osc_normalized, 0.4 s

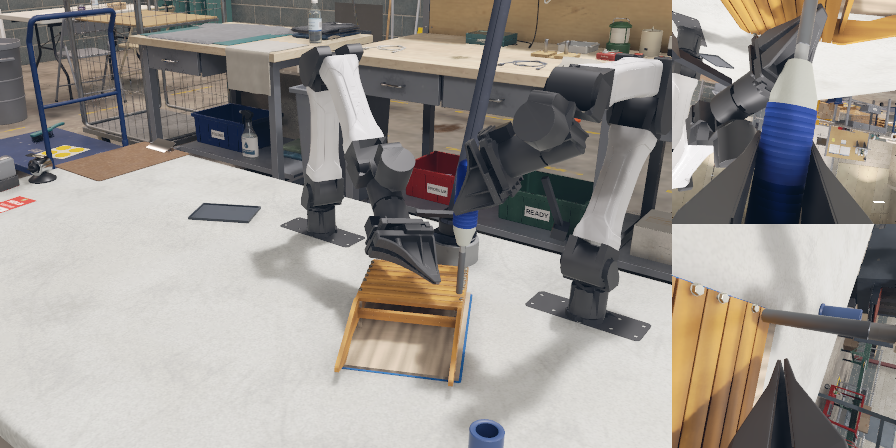R 269 123 102, 53 68 -51, 17 50 85, 3. L 251 160 228, 18 -87 -46, 98 21 -1, 37. Camera 1151 657 618, -71 -59 -38, -64 77 -2

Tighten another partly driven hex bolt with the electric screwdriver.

[0.000, 0.000, 0.000, 0.000, 0.000, 0.000, 0.93, -0.054, 0.004, 0.075, -0.008, -0.108, 0.000, 0.28]
